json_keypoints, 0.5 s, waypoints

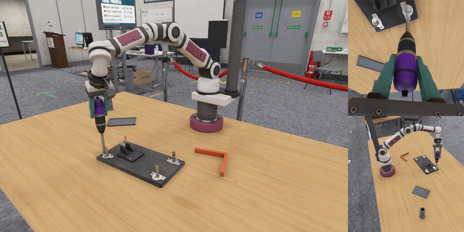R 496 -172 942, -11 -40 -91, 95 -31 2, 36. Camera 907 503 1232, -73 -57 -38, -62 79 0
{"arm": {"points": [509.5, -124.2, 1051.3, 469.3, -163.0, 941.4, 522.5, -180.5, 942.4]}}

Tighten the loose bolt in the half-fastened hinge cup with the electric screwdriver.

{"arm": {"points": [411.8, -81.4, 1026.3, 415.0, -139.1, 918.7, 455.4, -152.0, 936.7]}}
